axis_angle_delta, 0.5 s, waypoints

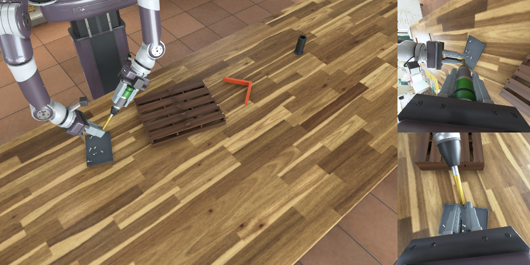R 410 -205 90, 11 62 -78, 99 0 14, 14. L 396 -99 183, 9 -70 -70, 10 71 -70, 33. Base. Camera 1247 -292 1022, -54 33 -77, 51 86 1

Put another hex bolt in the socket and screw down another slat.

right position: -0.3 -0.1 0.4; rotation: -0.74 -0.48 0.47 0.5; gripper: 1.0
left position: 0.0 1.2 0.8; rotation: 0.23 0.94 -0.24 0.1; gripper: 0.1
base: 0.0 0.0 0.0
